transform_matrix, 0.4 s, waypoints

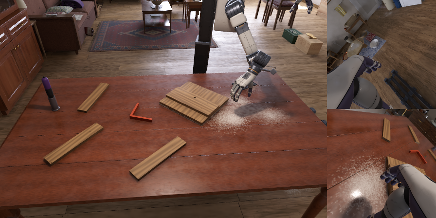R 174 -708 120, 4 -6 -100, -75 -66 1, 84, tips 15 -3 124, 21 97 126, 4 96 125, -12 97 121, -27 93 108. L 519 -3 412, 0 0 -100, -100 0 0, 96, tips 15 12 123, 21 -106 124, 4 -106 125, -13 -107 122, -28 -104 102. Base. Camera -19 -1822 856, -18 76 -62, 97 23 0
right matrix: 0.657 -0.753 0.041 0.174 -0.750 -0.659 -0.061 -0.708 0.073 0.009 -0.997 0.120; gripper: 0.084; thumb: 0.015 -0.003 0.124; index: 0.021 0.097 0.126; middle: 0.004 0.096 0.125; ring: -0.012 0.097 0.121; little: -0.027 0.093 0.108
left matrix: 0.003 -1.000 -0.001 0.519 -1.000 -0.003 -0.002 -0.003 0.002 0.001 -1.000 0.412; gripper: 0.096; thumb: 0.015 0.012 0.123; index: 0.021 -0.106 0.124; middle: 0.004 -0.106 0.125; ring: -0.013 -0.107 0.122; little: -0.028 -0.104 0.102
base: 0.000 0.000 0.000

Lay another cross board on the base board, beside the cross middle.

right matrix: 0.657 -0.753 0.046 0.171 -0.750 -0.658 -0.058 -0.710 0.074 0.004 -0.997 0.119; middle: 0.004 0.097 0.125; little: -0.028 0.097 0.106
left matrix: 0.003 -1.000 0.004 0.515 -1.000 -0.003 0.002 -0.006 -0.002 -0.004 -1.000 0.414
base: -0.071 -0.022 -0.143
